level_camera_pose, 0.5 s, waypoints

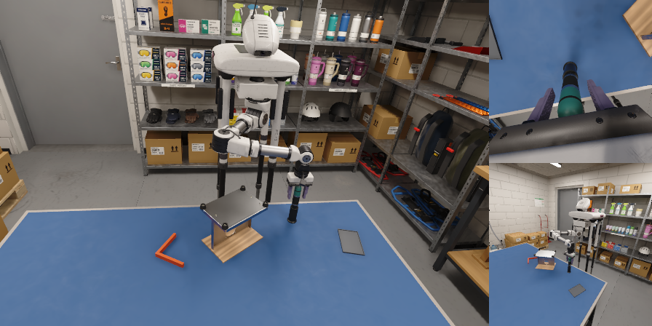R 300 788 1079, 0 100 0, -99 0 -13, 63. Base. Camera 1700, 3 50 87, 100 -7 0
R575697520500600500401500487063 B500500500

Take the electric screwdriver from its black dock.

R575697520500600500401500487016
